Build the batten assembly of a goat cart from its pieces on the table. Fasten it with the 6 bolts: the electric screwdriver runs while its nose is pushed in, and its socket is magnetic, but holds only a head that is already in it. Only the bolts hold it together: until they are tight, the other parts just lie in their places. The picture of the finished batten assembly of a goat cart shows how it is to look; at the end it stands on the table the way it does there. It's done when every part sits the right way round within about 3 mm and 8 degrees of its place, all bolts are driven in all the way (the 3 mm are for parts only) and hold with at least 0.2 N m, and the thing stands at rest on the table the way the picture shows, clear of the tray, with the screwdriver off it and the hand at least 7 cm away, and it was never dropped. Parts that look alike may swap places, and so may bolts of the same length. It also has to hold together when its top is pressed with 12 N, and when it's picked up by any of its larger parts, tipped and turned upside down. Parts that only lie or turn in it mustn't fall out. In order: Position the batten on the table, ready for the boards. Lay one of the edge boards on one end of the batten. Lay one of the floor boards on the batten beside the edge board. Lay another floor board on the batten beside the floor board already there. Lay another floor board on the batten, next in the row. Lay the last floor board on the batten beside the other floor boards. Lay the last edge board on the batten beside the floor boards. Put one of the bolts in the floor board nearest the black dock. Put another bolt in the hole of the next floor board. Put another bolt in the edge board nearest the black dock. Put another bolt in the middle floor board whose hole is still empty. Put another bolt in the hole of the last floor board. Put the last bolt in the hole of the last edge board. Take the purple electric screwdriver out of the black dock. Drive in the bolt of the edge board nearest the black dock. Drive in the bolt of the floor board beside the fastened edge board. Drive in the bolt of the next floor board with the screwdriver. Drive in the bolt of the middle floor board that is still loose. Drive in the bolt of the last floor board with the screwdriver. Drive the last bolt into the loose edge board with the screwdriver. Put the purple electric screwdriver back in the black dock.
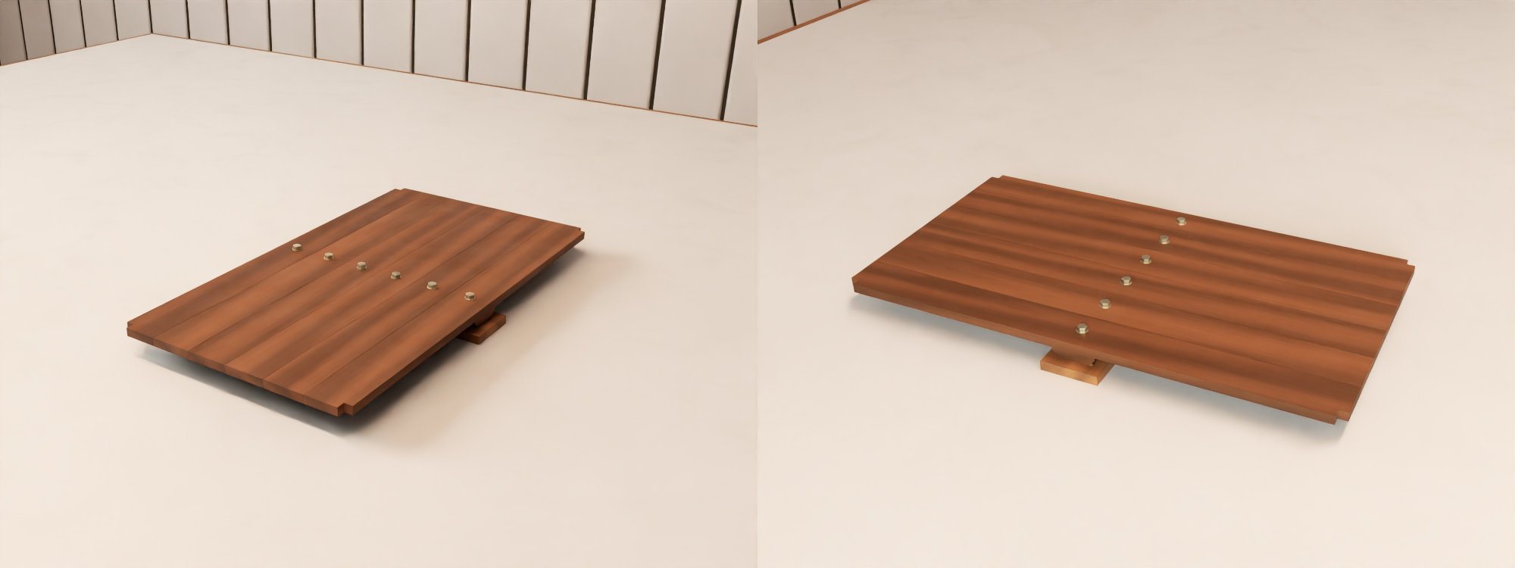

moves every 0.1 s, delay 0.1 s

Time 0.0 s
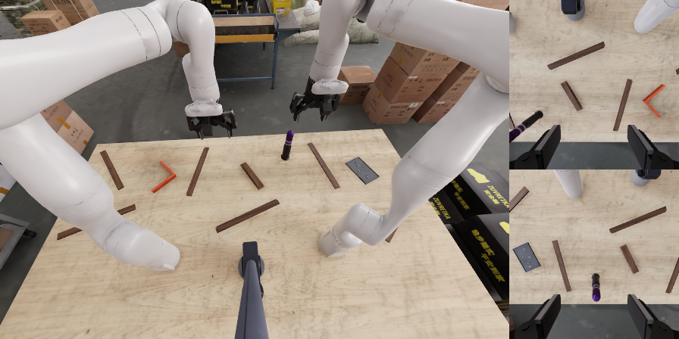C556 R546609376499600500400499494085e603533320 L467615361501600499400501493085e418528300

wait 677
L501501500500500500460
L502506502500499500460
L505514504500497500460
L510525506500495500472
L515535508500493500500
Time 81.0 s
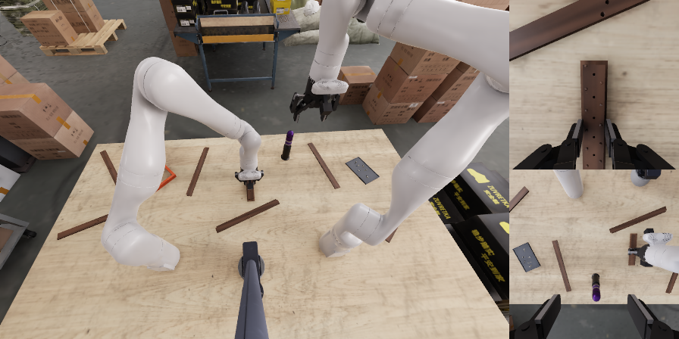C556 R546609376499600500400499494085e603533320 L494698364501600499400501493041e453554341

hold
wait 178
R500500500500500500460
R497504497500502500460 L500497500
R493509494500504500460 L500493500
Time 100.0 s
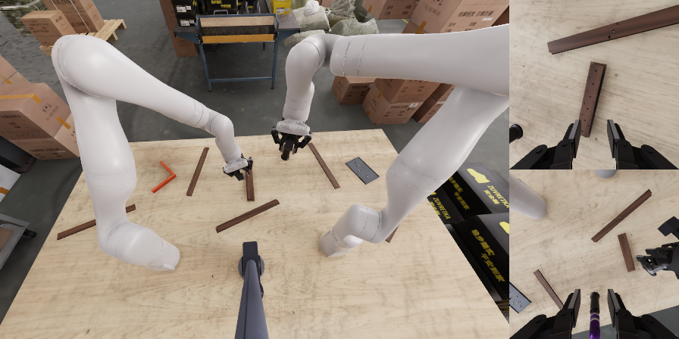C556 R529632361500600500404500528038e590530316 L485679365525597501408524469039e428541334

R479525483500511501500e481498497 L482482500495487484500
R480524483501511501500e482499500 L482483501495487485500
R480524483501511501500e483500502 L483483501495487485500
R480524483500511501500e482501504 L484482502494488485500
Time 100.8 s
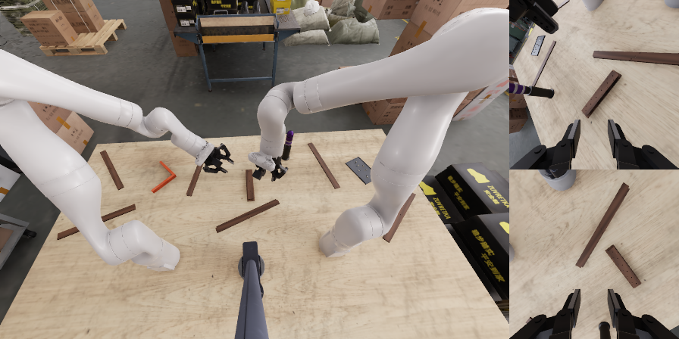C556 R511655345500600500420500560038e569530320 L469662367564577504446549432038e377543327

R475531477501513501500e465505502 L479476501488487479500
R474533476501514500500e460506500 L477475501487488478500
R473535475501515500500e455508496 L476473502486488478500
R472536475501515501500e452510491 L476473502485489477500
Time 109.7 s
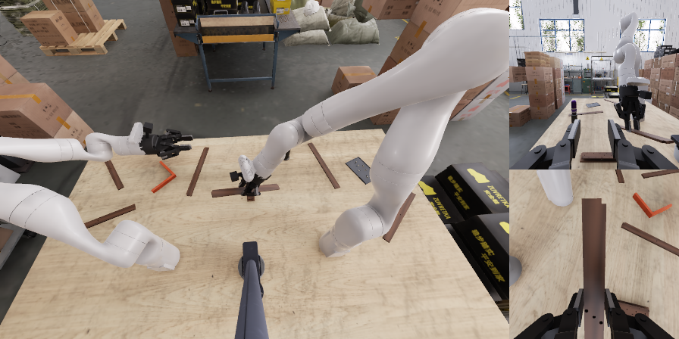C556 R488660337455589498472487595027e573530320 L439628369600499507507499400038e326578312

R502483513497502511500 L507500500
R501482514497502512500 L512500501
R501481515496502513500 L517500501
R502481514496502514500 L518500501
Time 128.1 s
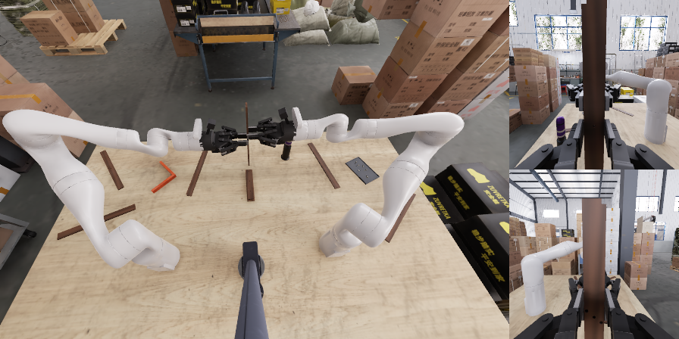C556 R496621372400500495495501600027e652610363 L490628372600500506506499400028e341595350

hold
R501500500
R504499501 L498500500
R511499501 L496501501499500502500
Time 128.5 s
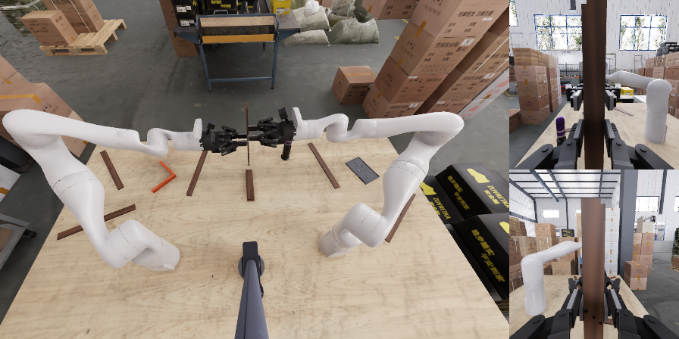C556 R496621372400500495495501600040e652610363 L490628372600500506506500400028e341595350

R521500501e514484479 L495503502499500506500
R531501502 L496505503499500510500
R541502504499500498500 L498508503499500516500
R546505506497499496503 L500513504499500521500
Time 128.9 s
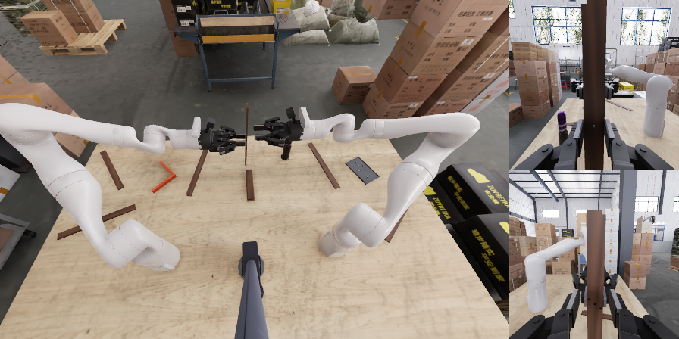C556 R506621373400500495495501600040e660602350 L488629373599510506506499400028e346578344

R545512507494499492503 L503518505499500524500e562420475
R541519507491500488503 L503521506498500524500e575425474
R537525508487501483494 L504521505498500524500e583435474
R535529510485503480500 L503523506499500525500e582449475
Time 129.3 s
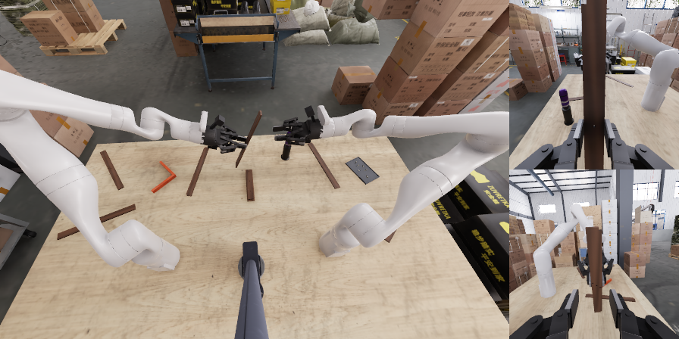C556 R522625375401510495496509600044e662588337 L489636375592538505506498400028e366554336

R532529511485504479500 L503523505499500524500e574464479
R530528510486504479500 L502522505499500522500e565476484
R528527509487505480500 L502523505500500521500e558484488
R527526509488506481500 L502524505500500521500e554490492
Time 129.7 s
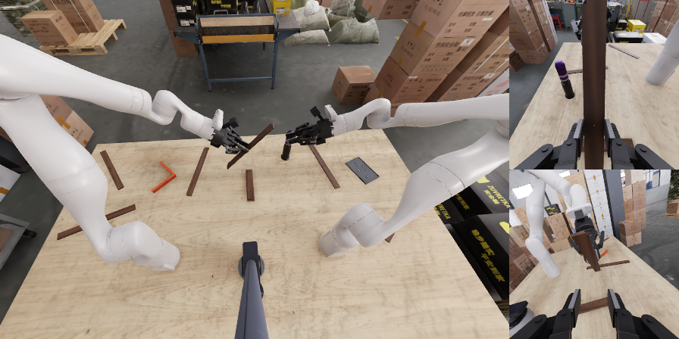C556 R538638379408539496509532594038e648563329 L490647378573568504506499400028e401537328

R527526509488507481500 L502525505499499521500e551495495
R527526509489507481500 L502526505499499520500e550499498
R527526509489508482500 L502528504499500520500e551503500
R527525509490509482500 L502529504499500520500e553507501
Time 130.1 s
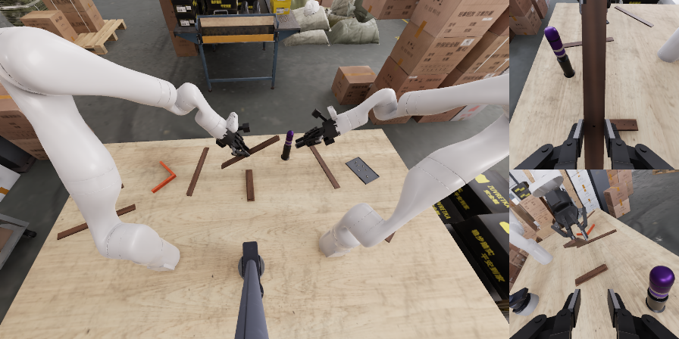C556 R548647382419558496525542587038e638554329 L491656379554584503507499400028e417536327

R528526508491510481500 L502532504499500521500
R529528509491512479500 L502535504499500522500
R531530510491513479500 L502538504499500522500
R532530511492515478500 L502539503500500520500e556525508
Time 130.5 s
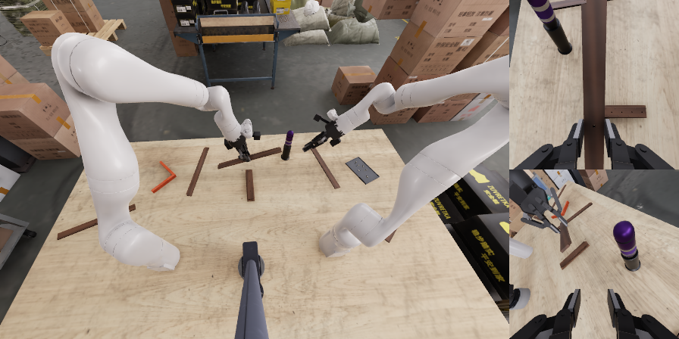C556 R560659386436577496549544575038e626547331 L492668382529596502507499400028e437541329

R534531511493516477500 L501539502500500518500
R533530511494516478500 L501536501499501513500
R532529510495515479500 L500531501499501508500
R530528510497515479500 L500526500500500504500
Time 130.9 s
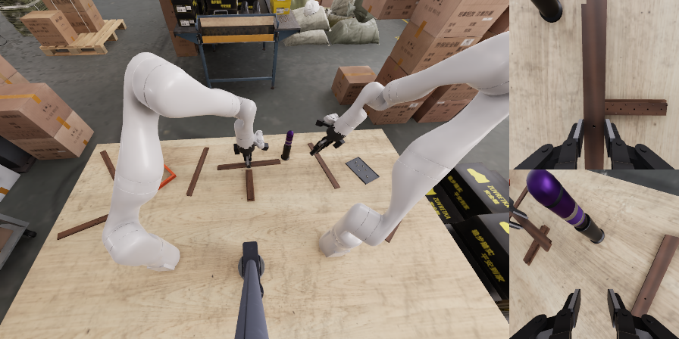C556 R573671390461592498575533557038e613543336 L493683383505600501507501400028e457551332

R528527509498515480500 L501520499
R527527508499514481500 L500516499
R524529507499513483500 L500511499
R520530505500511486500 L500508500
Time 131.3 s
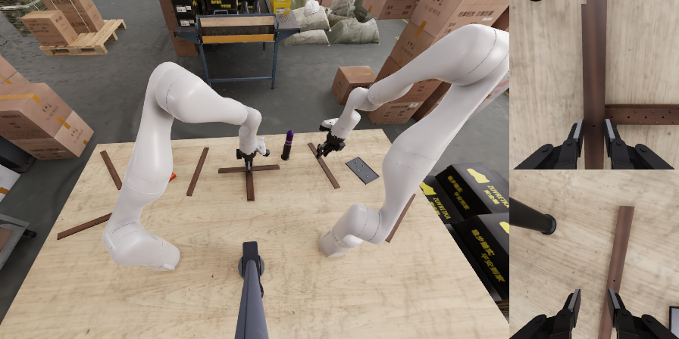C556 R586682394487599499592513537038e601543344 L493691383501600501507501400028e462556335

R513528503500507491500
R506523501501503495500
R501517500
R500511499
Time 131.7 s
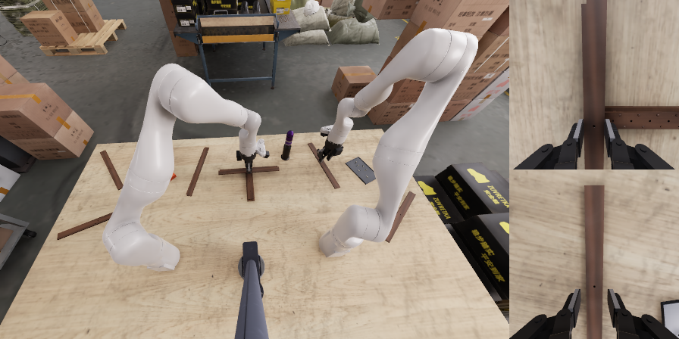C556 R592693396500600500596500526038e594547354 L493693383501600501507501400028e463557336

R500505500500500499500
hold
hold
hold
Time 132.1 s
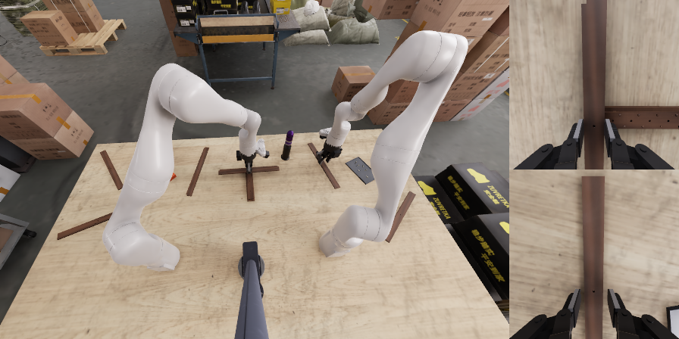C556 R592696395501600500596499526038e593549356 L493693383501600501507501400028e463557336

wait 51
L500501500
L500503500499500501500
L500505499
L500504500
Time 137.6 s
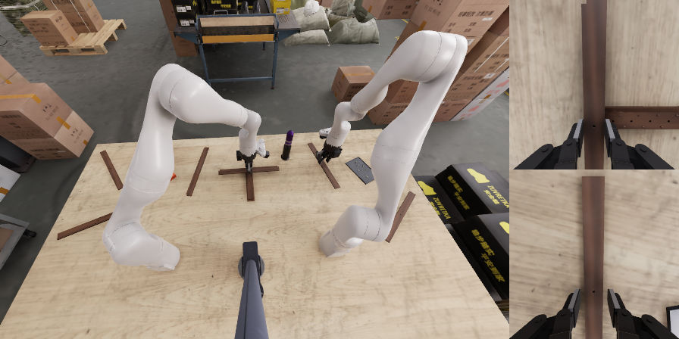C556 R592696395501600500596499526038e593549356 L493694383501600501507501400028e463557337

L500502500
L500502500
L500502500
L500502500
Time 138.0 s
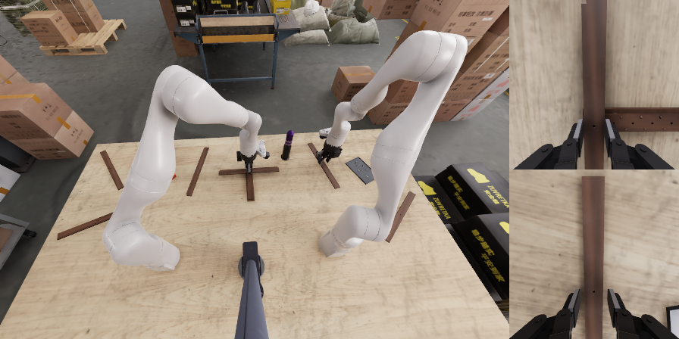C556 R592696395501600500596499526038e593549356 L493695383500600500507500400028e464558337

L500502500
hold
hold
hold
L500500500
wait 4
Le487500511
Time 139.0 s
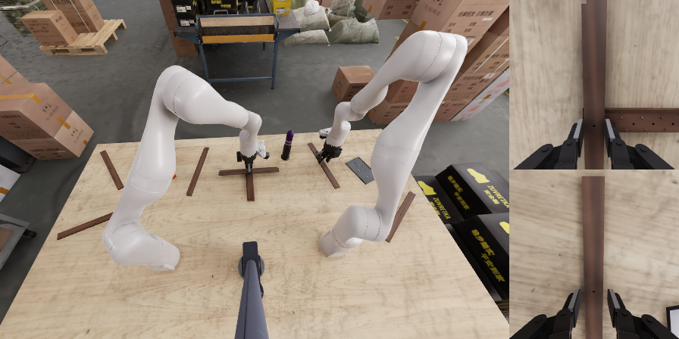C556 R592696395501600500596499526038e593549356 L493696383500600500507500400028e464558337

hold
hold
hold
hold
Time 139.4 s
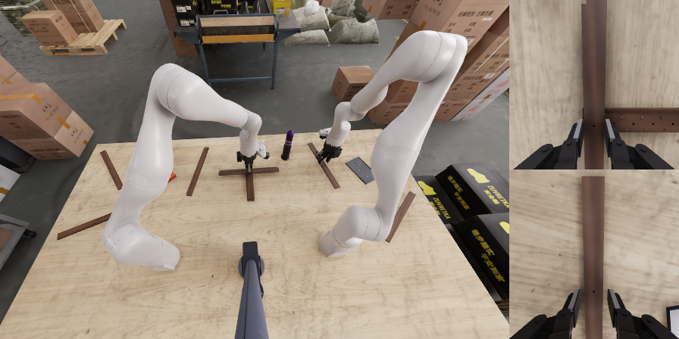C556 R592696395501600500596499526038e593549356 L493696383500600500507500400028e460558340

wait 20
L500500500500500500514
L500500500500500500505
hold
hold
hold
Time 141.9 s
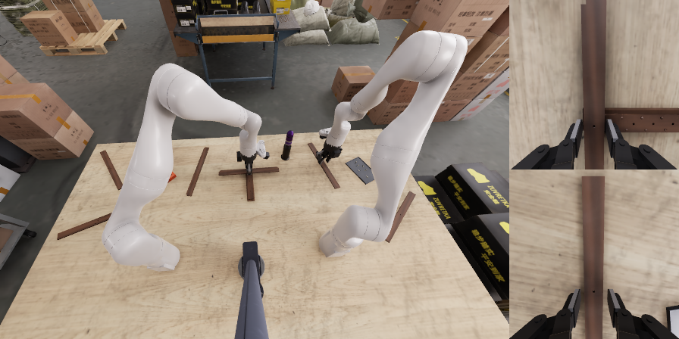C556 R592696395501600500596499526038e593549356 L493696383500600500507500400033e460558340

L500499500
L500497500
L500496500
hold
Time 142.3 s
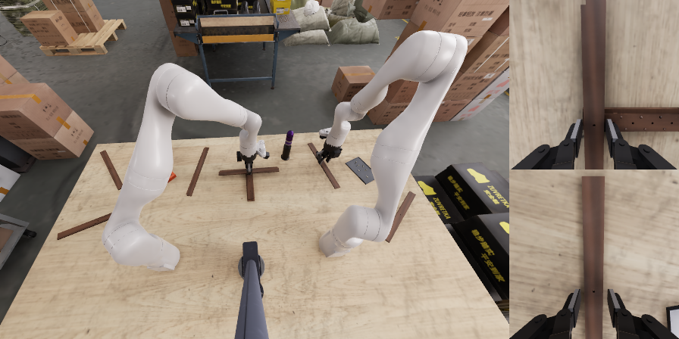C556 R592696395501600500596499526038e593549356 L493695383500600500507500400033e460558340

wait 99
R500501500
R499503499
R499506499
R499507499
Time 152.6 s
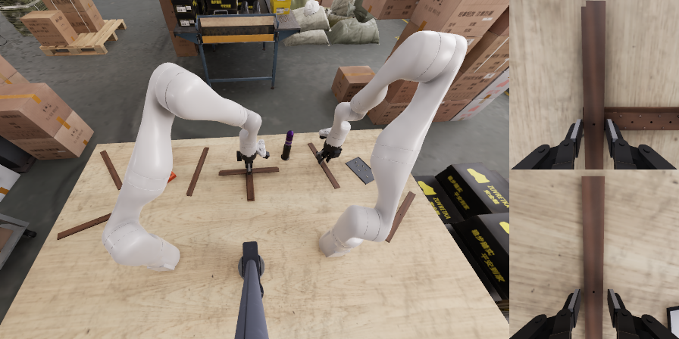C556 R592697395501600500596499526038e593549356 L493695383500600500507500400033e460558340

R500506499
hold
R500501500500500500480
hold
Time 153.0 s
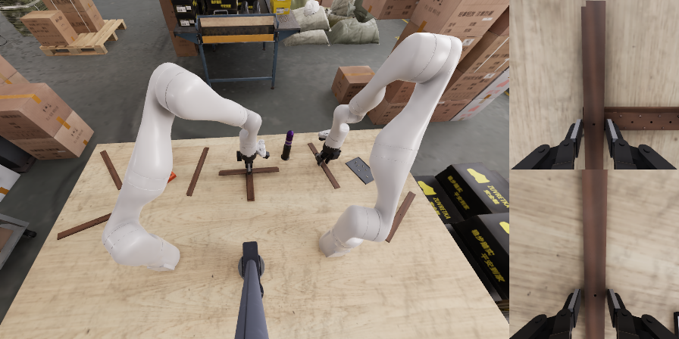C556 R592699395501600500596499526038e593550358 L493695383500600500507500400033e460558340

hold
hold
hold
hold
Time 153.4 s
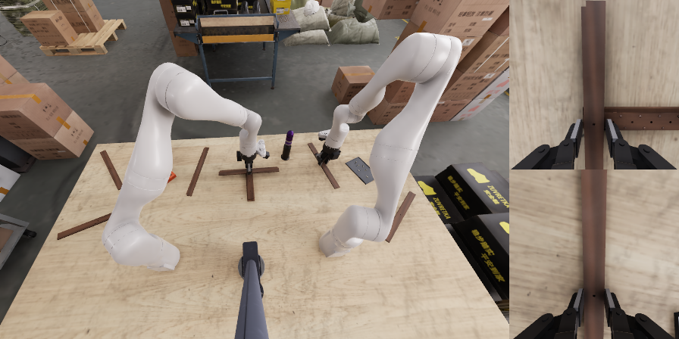C556 R592699395501600500596499526028e593550358 L493695383500600500507500400033e460558340

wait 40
R500497500 L500496500
R500493500 L500492500
R500484500 L497484499
R499477499499501501500 L492480496500500500505
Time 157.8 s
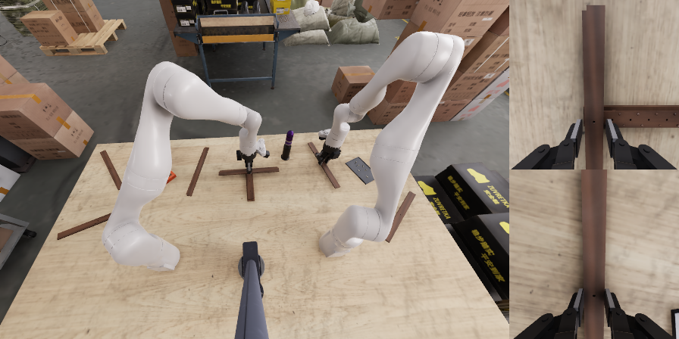C556 R592697395501600500596499526028e593550357 L492692383500600500507500400033e459557339

R495468496498502505500 L483479493500499500500
R491464491495504509500 L473483490500498500500
R486461485492506514500 L460490485500497501500
R480460479489508518500 L453497482500497500500
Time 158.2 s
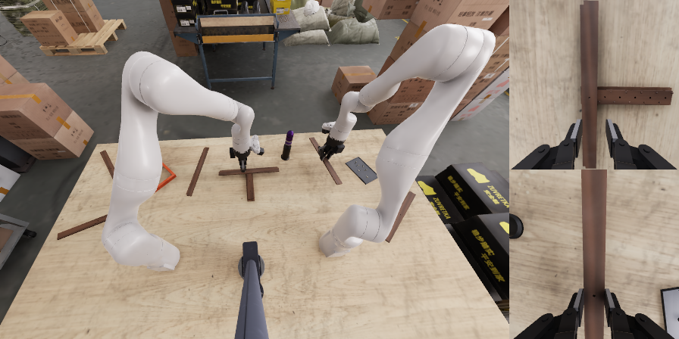C556 R588682391490599494597511521028e597543345 L481684379500600501509501400033e451548333

R477460477487509521500 L450501480500497500500
R475460476485510523500 L450502481500497500500
R475461475484510524500 L451501481499497500500
R474460475483509523500 L449500481500497500500
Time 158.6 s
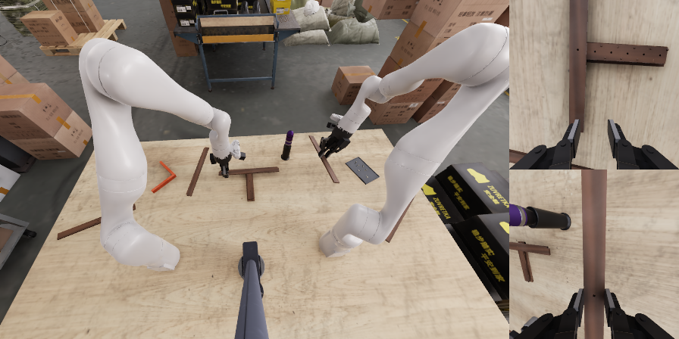C556 R579667383464592482593537506028e604541340 L463685372500600501513501401038e442543330

R474459475482509523500 L448499480500497500500
R474459475481508523500 L448500479500497500500
R474459475480508523500 L448501479500496500500
R474458474479507522500 L448502479500496500500
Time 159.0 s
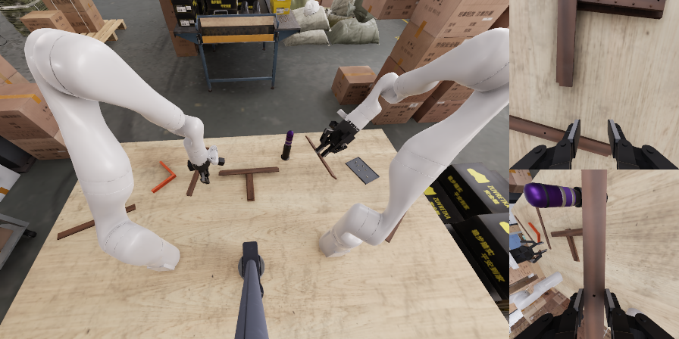C556 R569650373436570469576562483028e611543338 L441685364501600501518501402038e430537326

R474458474479506522500 L448502480500497501500e477493490
R475458475479504521500 L449501481500497501500
R478462478480503519500 L450500481500497500500
R481467481483503516500 L449501481500496500500
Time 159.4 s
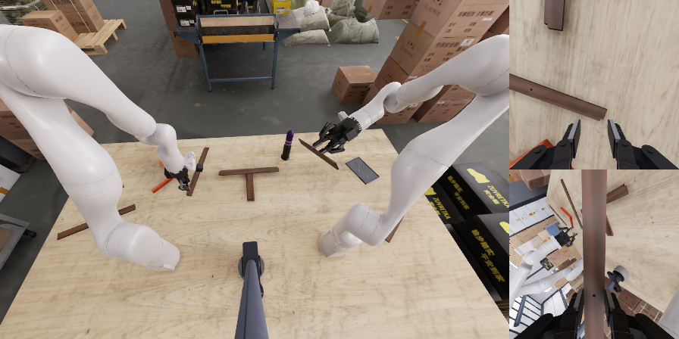C556 R557630361416535458552573456028e618547340 L417686355501600501523501403038e415534321

R487476486487502512500 L448501481500496500500
R492484490491501509500 L447501482500497501500
R496492495 L448501483499497501500
L448502483499497500500
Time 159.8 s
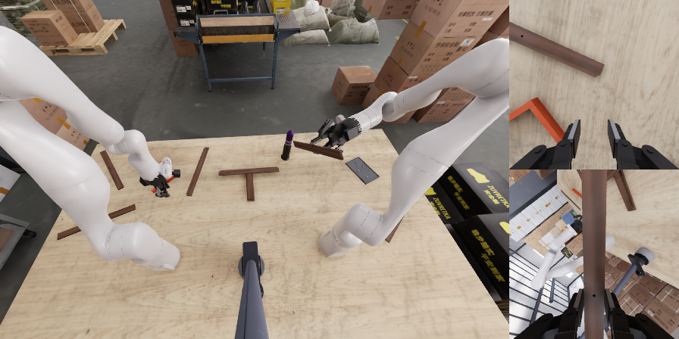C556 R553623357412518457542572445028e620549341 L398686348500600501527501404038e406533318

L448502481500496500500
L449501478500496501500e475501491
L450501477500497501500
L450502477500497500500
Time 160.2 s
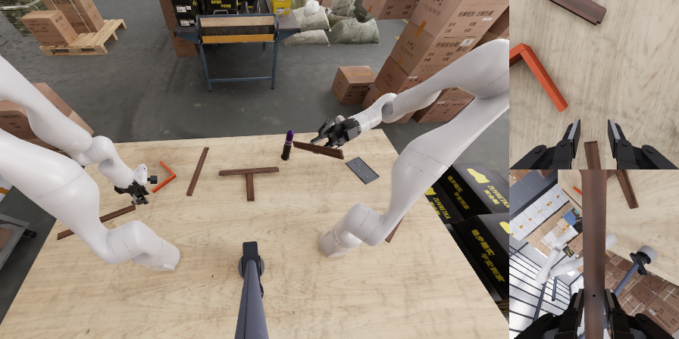C556 R553623357412518457541573445028e620549342 L377686340501600501531501405038e393533315

L449502478500496500500
L448502479500496501500
L448501480499497501500
L449501479499497500500
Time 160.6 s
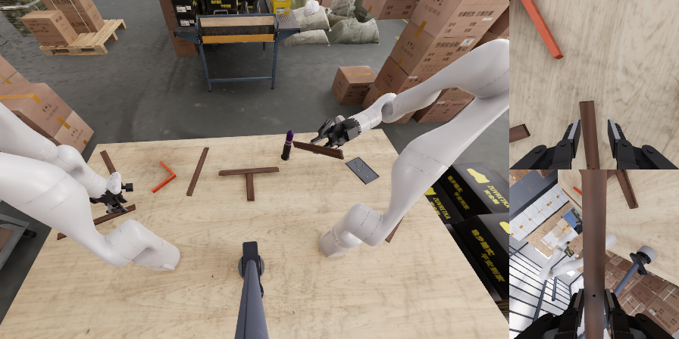C556 R553623357412518457542573445028e620549342 L352687330501600501536501407038e378535308

L448501480500497500500e474508492
L449503479500496500500
L450503481
L454504482500497500500
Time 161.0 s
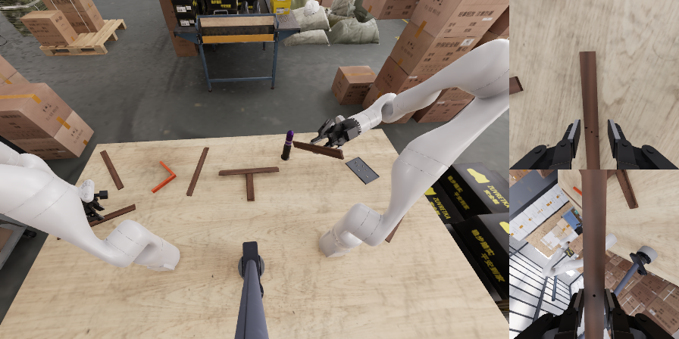C556 R553623357412518457542573445028e620549342 L334688323501600501540501408038e369538306

L462508486500497500500
L472513489
L483516494500499501500
L491516498
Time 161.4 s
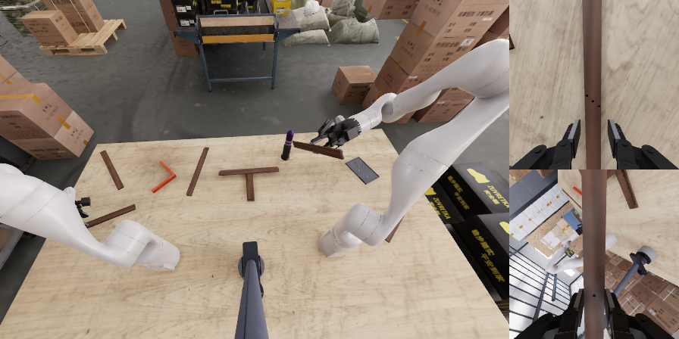C556 R553623357412518457542573445028e620549342 L318693317501600501543501410038e356545303

L497513500
L500509500
L500505500
hold
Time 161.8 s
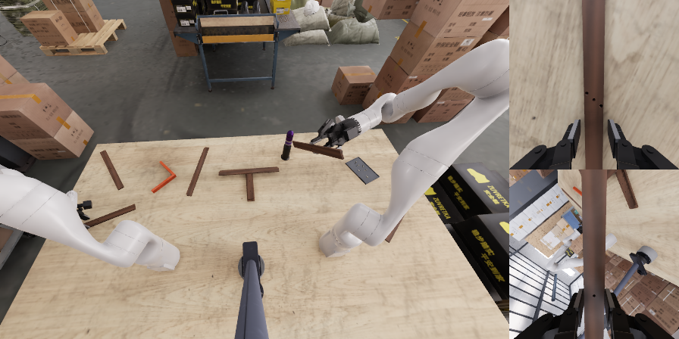C556 R553623357412518457542572445028e620549342 L318697317500600501543501410038e353547303

hold
hold
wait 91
R497503500503500500500
R494506501506499499500
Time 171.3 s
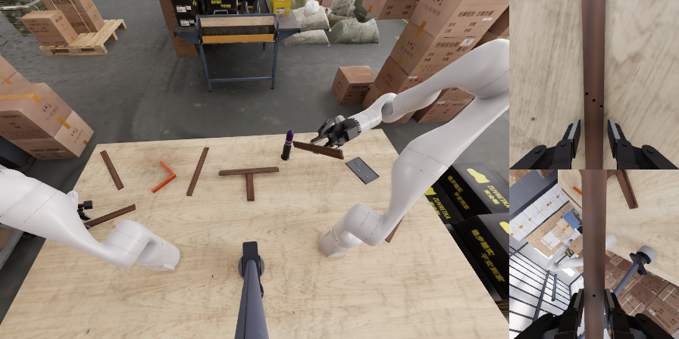C556 R553623357412518457542573445028e620549342 L318697317500600501543501410038e353547304

R488511502513498498500
R482517503520496496500
R476523504526494494500
R473527506530493493500
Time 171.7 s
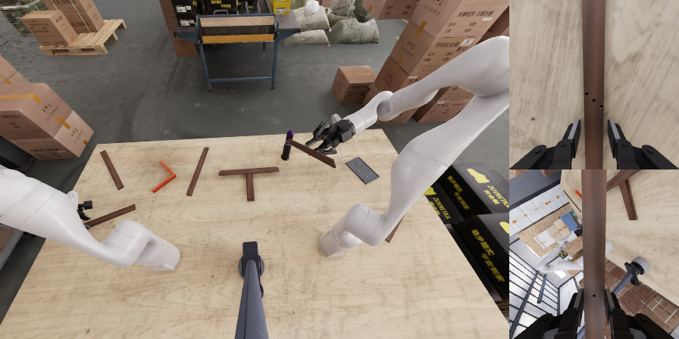C556 R548628358414527458545580460028e617547341 L318697317500600501543501410038e353547304

R471528507532491493500
R471528507531489492500
R472528507531488491500
R473528507530487490500
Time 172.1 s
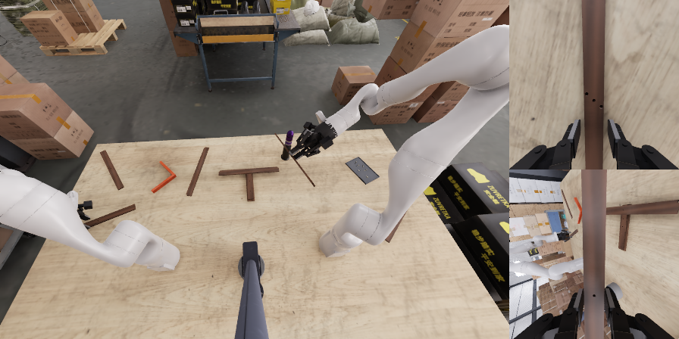C556 R536640361423552464555583503028e608541337 L318697317500600501543501410038e353547304

R472527507529485490500
R471527508528483489500
R472527508527482489500
R473526507526481488500
